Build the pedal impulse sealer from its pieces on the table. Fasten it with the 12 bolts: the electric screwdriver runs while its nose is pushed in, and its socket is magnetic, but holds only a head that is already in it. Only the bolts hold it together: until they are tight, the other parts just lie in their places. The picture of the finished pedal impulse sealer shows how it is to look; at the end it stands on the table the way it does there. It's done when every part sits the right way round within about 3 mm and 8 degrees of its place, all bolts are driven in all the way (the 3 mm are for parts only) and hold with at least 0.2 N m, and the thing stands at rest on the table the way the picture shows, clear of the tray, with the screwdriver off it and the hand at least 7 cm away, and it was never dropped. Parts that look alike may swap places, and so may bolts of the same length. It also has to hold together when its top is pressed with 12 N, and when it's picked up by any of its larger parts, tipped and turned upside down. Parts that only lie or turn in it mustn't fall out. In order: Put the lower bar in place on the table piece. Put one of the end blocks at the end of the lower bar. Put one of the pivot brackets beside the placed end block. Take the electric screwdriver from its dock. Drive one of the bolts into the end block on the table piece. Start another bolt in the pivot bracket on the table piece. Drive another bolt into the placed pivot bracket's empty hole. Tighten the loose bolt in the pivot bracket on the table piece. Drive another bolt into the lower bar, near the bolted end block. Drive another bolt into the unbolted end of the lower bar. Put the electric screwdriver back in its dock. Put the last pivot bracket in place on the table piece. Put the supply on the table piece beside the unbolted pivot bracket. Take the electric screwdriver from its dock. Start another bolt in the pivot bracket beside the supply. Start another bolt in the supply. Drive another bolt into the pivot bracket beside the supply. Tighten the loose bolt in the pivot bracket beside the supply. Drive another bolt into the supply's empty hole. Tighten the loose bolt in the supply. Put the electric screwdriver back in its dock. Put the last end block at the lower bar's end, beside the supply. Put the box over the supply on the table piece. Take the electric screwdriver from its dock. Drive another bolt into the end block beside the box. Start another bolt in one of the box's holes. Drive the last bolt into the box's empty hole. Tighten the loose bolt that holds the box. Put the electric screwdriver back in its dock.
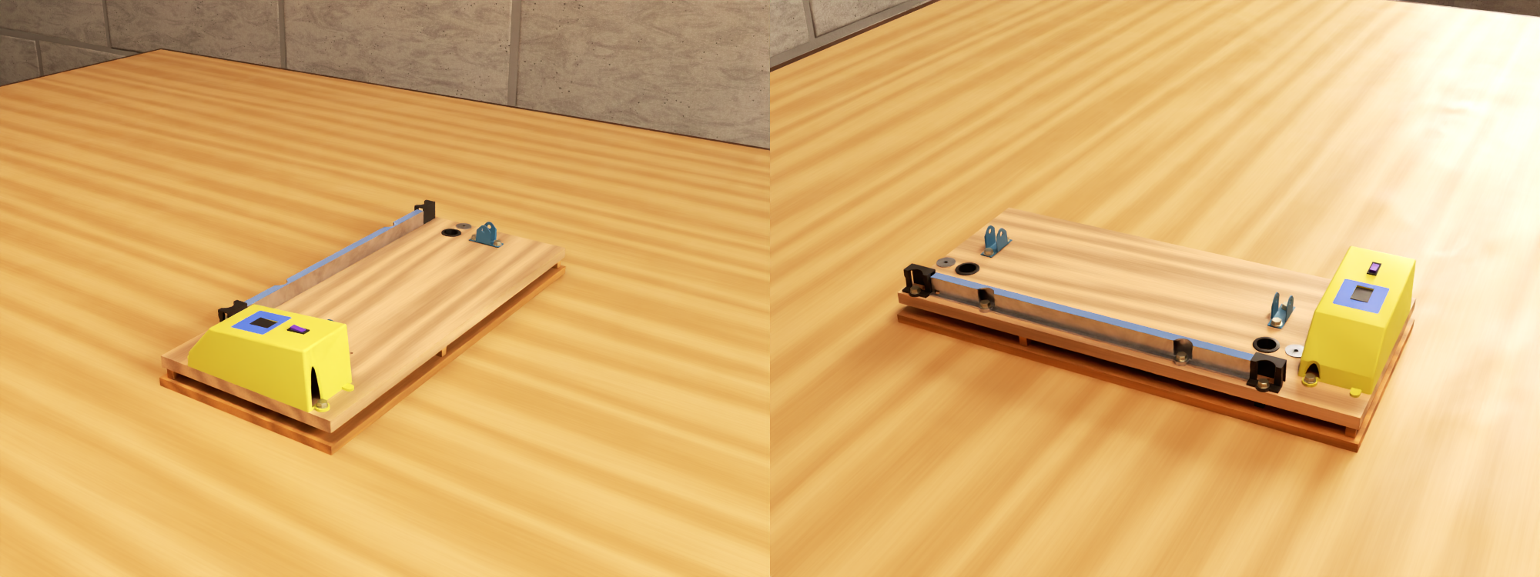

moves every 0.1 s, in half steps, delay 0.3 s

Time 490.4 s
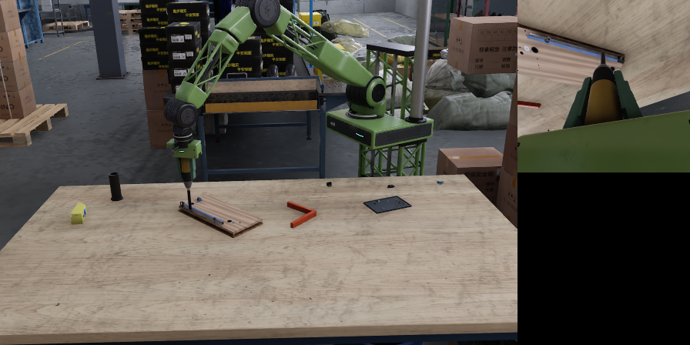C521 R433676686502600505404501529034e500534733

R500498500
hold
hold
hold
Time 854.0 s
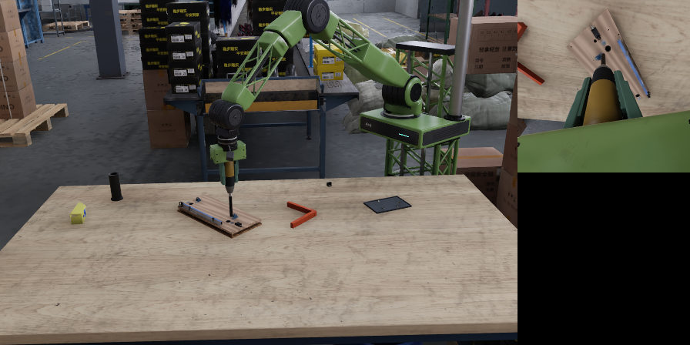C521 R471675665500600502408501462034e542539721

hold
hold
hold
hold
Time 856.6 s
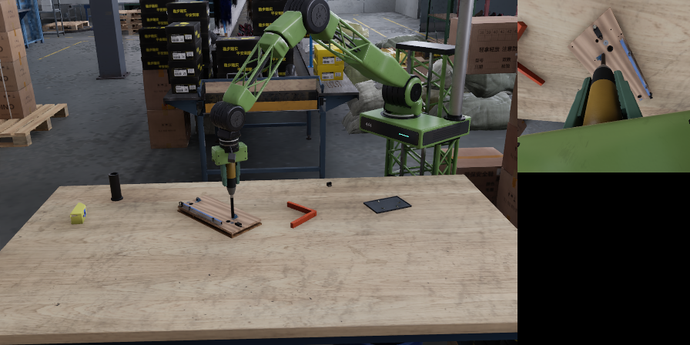C521 R472676665500600502408501462034e542540721

hold
hold
hold
hold
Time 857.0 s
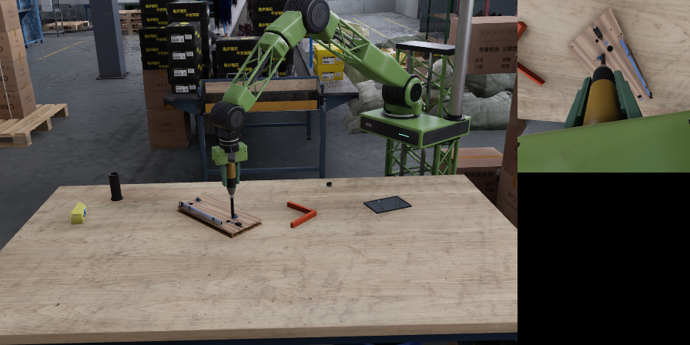C521 R472676665500600502408501462034e542540721

hold
R502500501
R502502501
R500504500
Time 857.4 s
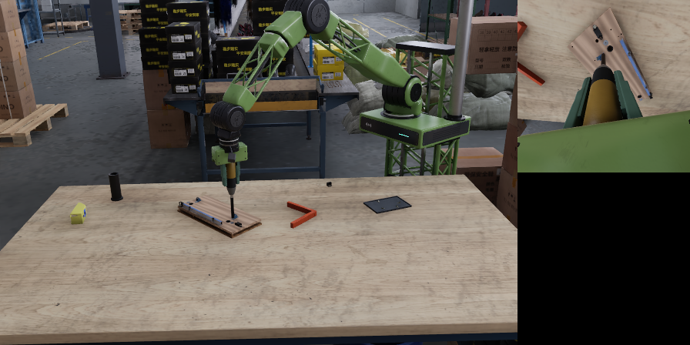C521 R472676665500600502408501462034e542540721

R498506499
R500508500
R500508500
R500508500
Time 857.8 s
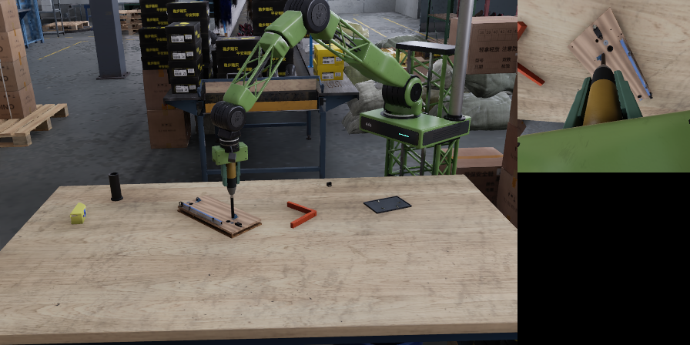C521 R472676665500600502408501462034e542540721

R500508500
R501508498
hold
R500508500
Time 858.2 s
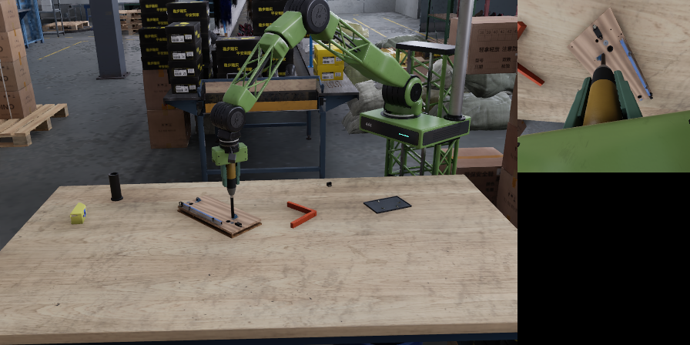C521 R472677665500600503408501462034e542540721

R500508500
R500510500
hold
hold
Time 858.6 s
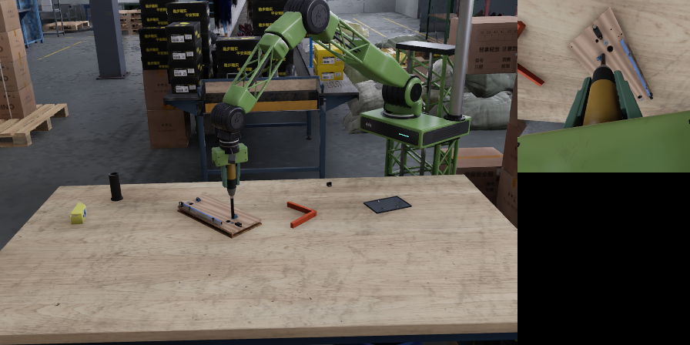C521 R472677665500600502408501462034e542540721

R501510498
hold
hold
hold
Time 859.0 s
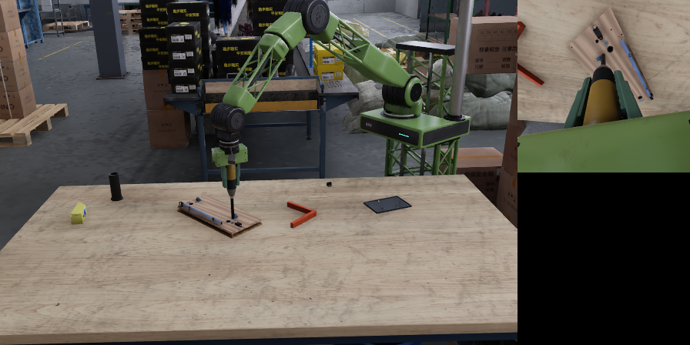C521 R472677665500600502408501462034e542541721

hold
hold
hold
hold
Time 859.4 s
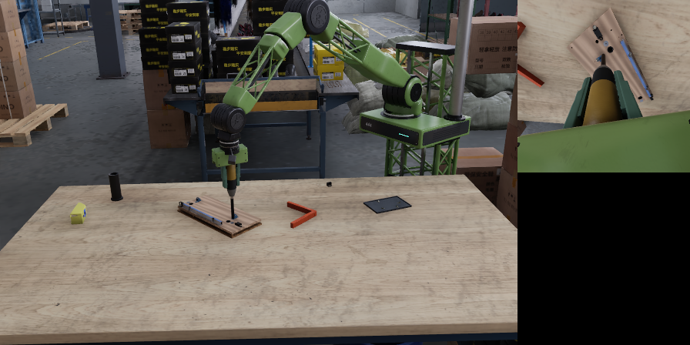C521 R472677665500600502408501462034e542541721

hold
hold
hold
R499508502
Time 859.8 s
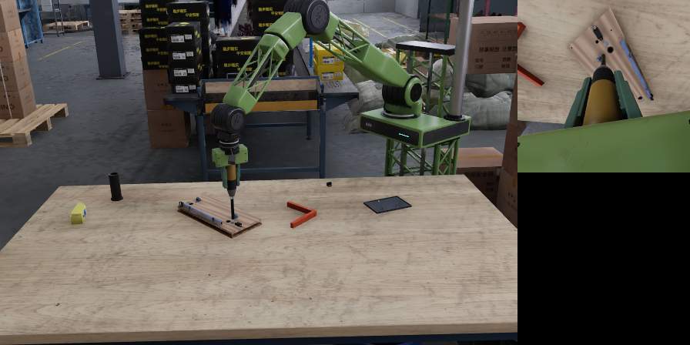C521 R472677665500600502408501462034e542541721

hold
hold
hold
R500504500
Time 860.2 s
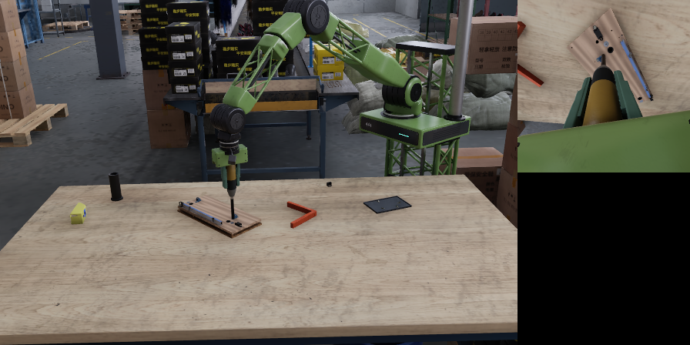C521 R472677665500600502408501461034e541541721

R502502501
R501500503
R499500502
R500500500
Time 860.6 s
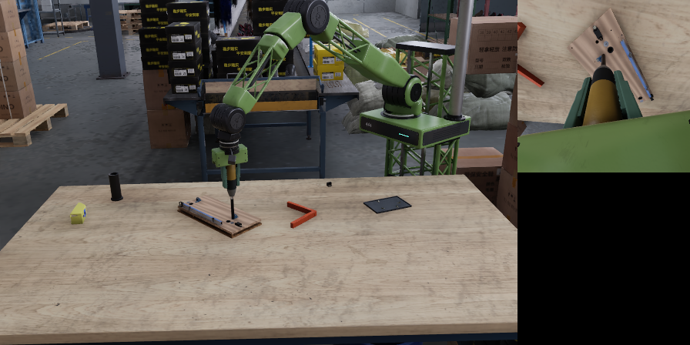C521 R472677665500600502408501462034e542540721

R500500500
hold
hold
R500498500
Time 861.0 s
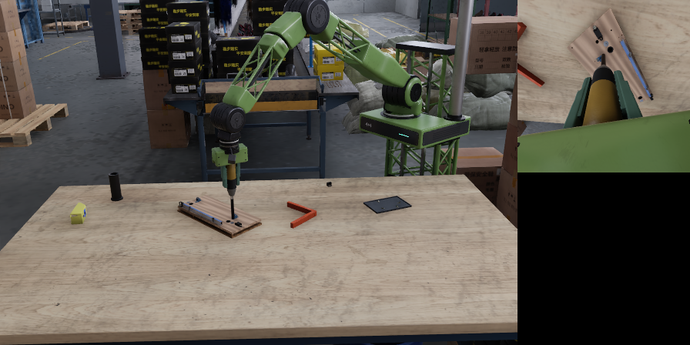C521 R472677665500600502408501462034e542540721

hold
hold
hold
hold
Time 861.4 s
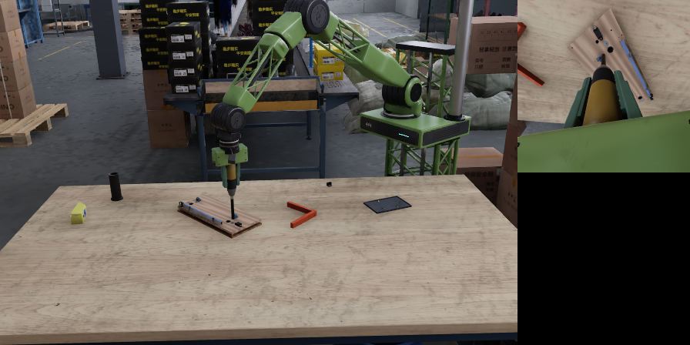C521 R472677665500600502408501462034e542540721

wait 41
R501498498503500499500
R501498496506500499500
R498498492508500498500
R498498489509500497500
R496498485511500495500
R494500484512500496500
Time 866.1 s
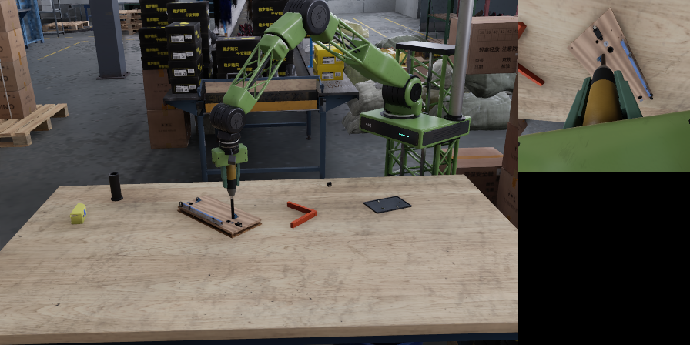C521 R472677664501600505408503462034e542542719

R495500487512500496500
R495500487512500496500
R496500485512500496500
R496502485511500498500
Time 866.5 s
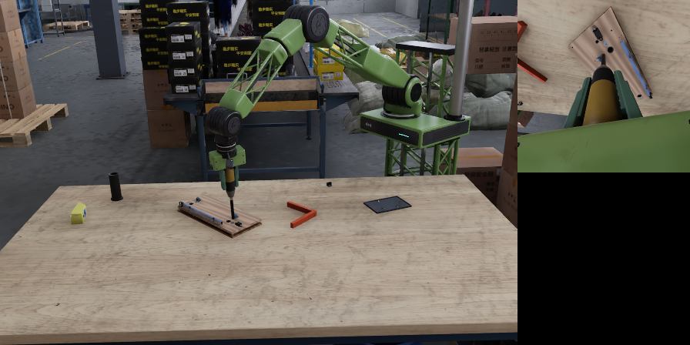C521 R471677662504599516408510462034e541550714

R496500485510500500500
R496500488511500498500
R496502488509500497500
R495504489508498498500
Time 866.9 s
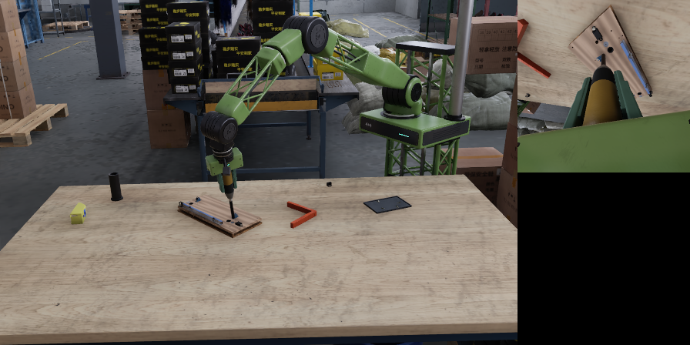C521 R470677659508596526408517464034e540558709

R497500491509498497500
R495500489511500498500
R495500489509500497500
R497498491507500497500
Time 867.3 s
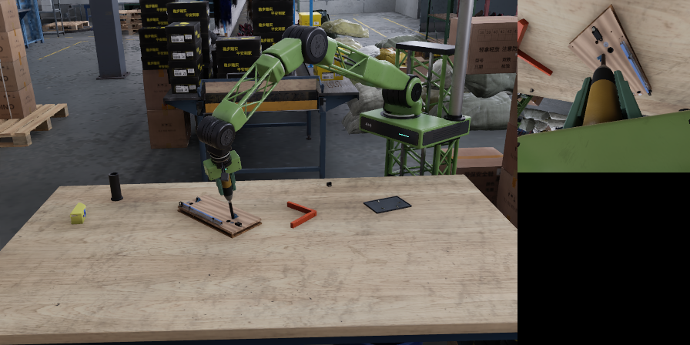C521 R469677656510594533409522465034e539566705

R498496492506500499500
R499494494
R498490496
R498484499497500501500
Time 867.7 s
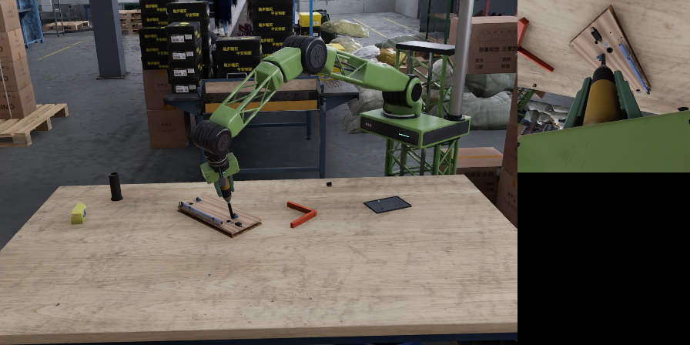C521 R468677654512591539409526467034e538572702

R506478502
R516470508496498499500
R540476523492496494500
R563484538487492491500
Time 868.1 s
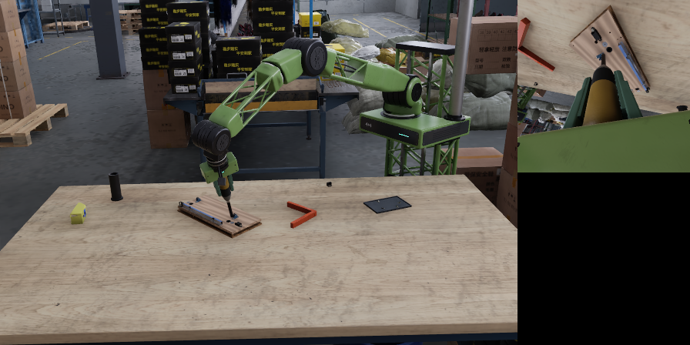C521 R469674654511592539409525467034e539570703

R576494545480488486500
R579500544475484483500
R576504545474484482500
R576504542472484481500
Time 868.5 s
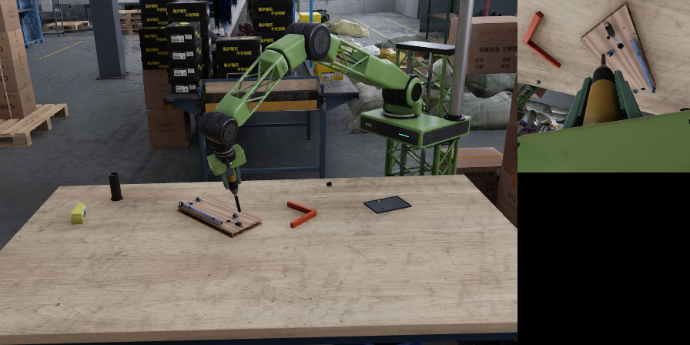C521 R481672661515594530413527458034e544551709

R576504542472482481500
R577504543472482481500
R577504543472484481500
R576502542475484480500
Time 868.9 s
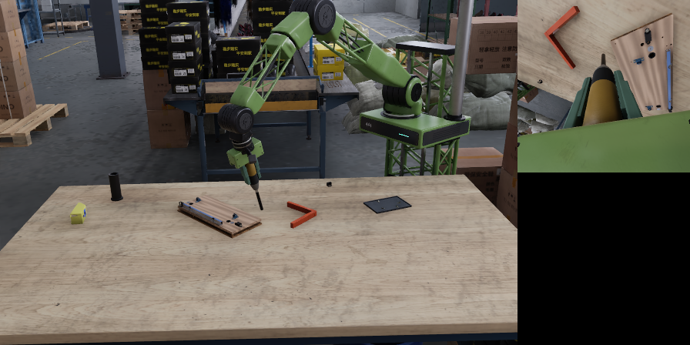C521 R496673669524596515422528444034e547535720

R576504542475482480500
R578504541472482481500
R577504543472482481500
R576502545472482481500
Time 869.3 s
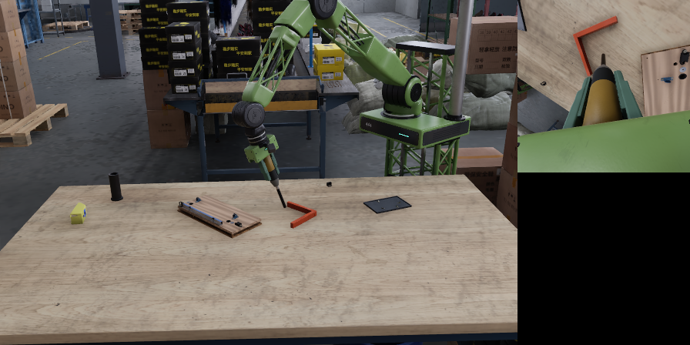C521 R513675678536593500434525429034e549526728

R576506545472482481500
R575506546473482479500
R573504542475484480500
R572502540475484483500
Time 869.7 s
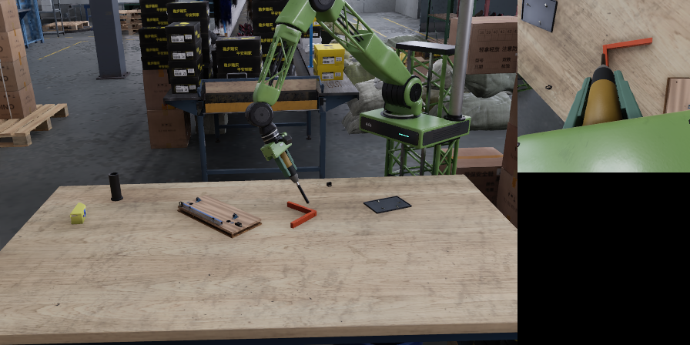C521 R531676687549586486448516416034e548522734

R565504537480486486500
R555504533486492488500
R544504525491494492500
R532502517493496495500
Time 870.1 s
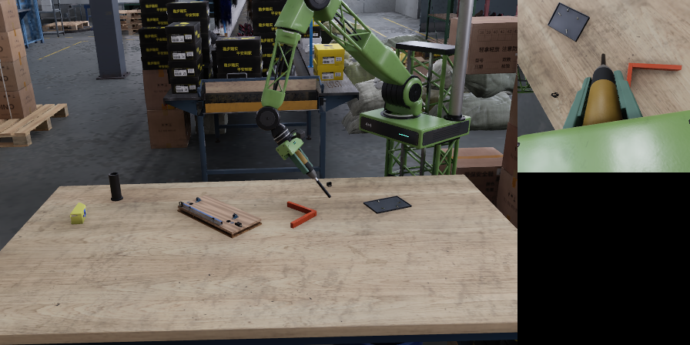C521 R549678697563574477461505408034e545522738

R516502508
R505500503
hold
hold
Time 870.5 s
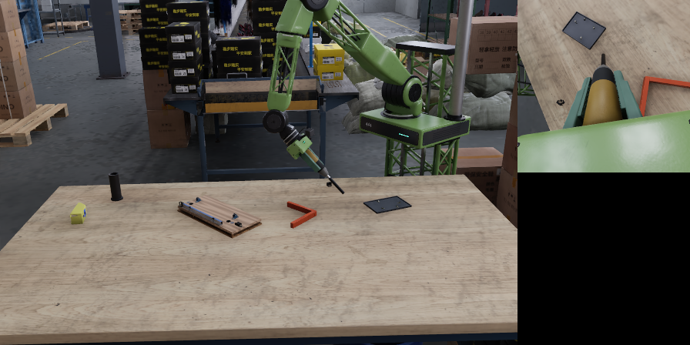C521 R556678701566571475463502407034e544523739

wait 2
B497502502
B488509510
B476517520
R504498498500498500500 B469520525
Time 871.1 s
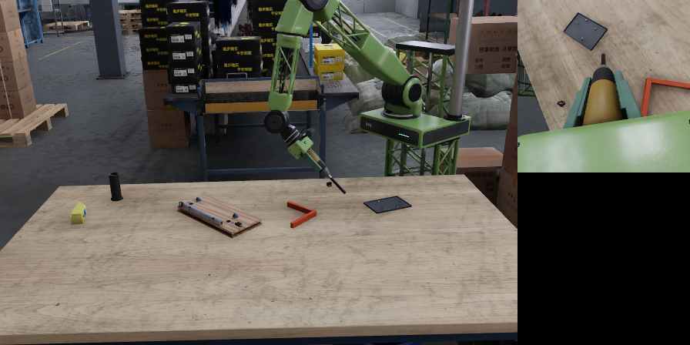C521 R557678701567570475464502407034e545523738

B473519522
B485512513
hold
hold
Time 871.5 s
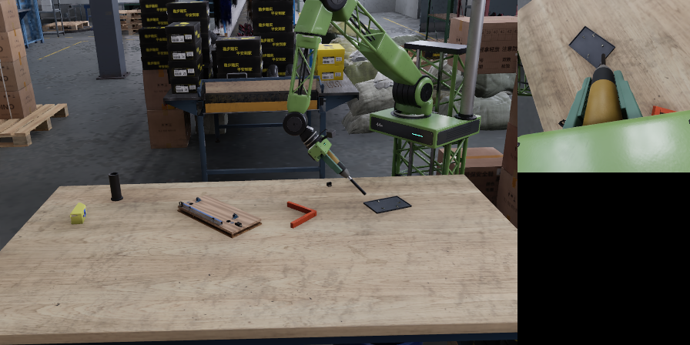C521 R579678694568571480471502404034e564523730

R497498501
hold
hold
hold
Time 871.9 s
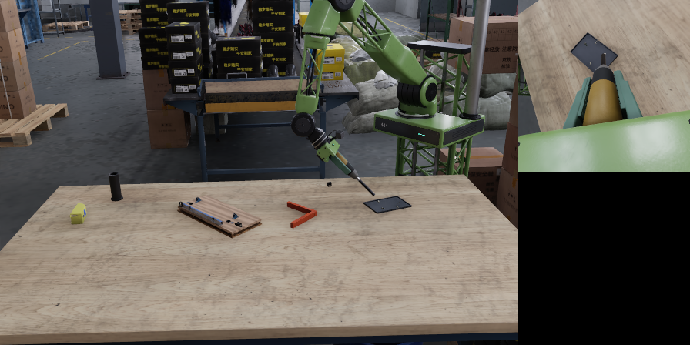C521 R581678693569570481471502404034e566523729

hold
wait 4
R500502500
R500512500
R500522500
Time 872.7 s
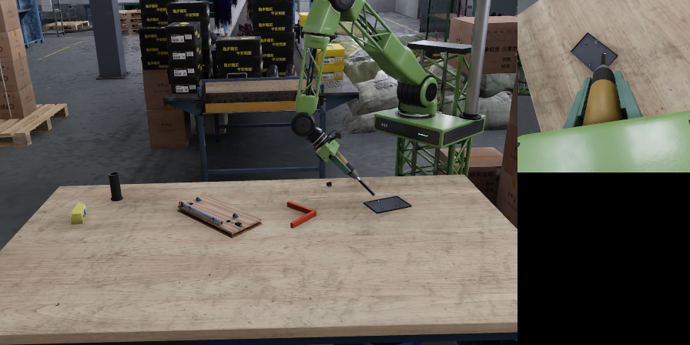C521 R581678693568570481471502404034e566523729

R497528501
R499528502500502500500
R500524500
R502516501
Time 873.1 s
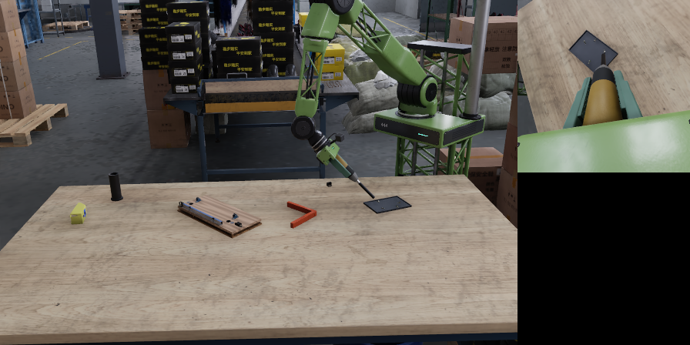C521 R581684693568570481471502404034e564527728

hold
hold
R500498500
hold
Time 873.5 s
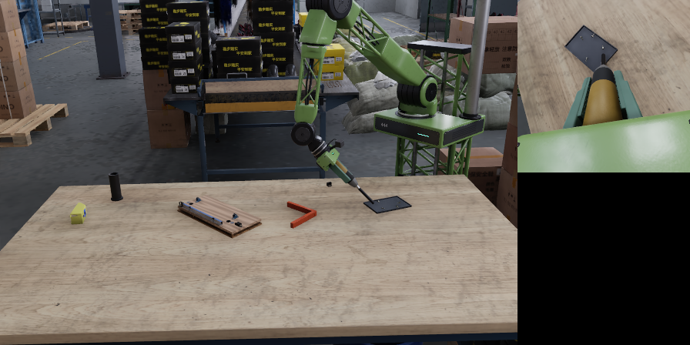C521 R581687694568570480471502404034e562530726

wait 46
R504500498
R511502495
R516502494
R521502495498502499500
